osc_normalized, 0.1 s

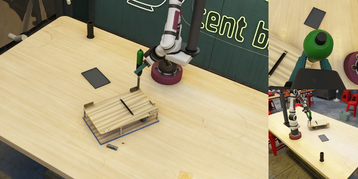R 259 -34 193, -3 -56 -83, -100 5 0, 30. Camera 1498 624 1301, -66 -36 -66, -52 85 5

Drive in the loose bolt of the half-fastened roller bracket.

[0.005, -0.006, 0.009, 0.000, 0.000, 0.000, 1.00]
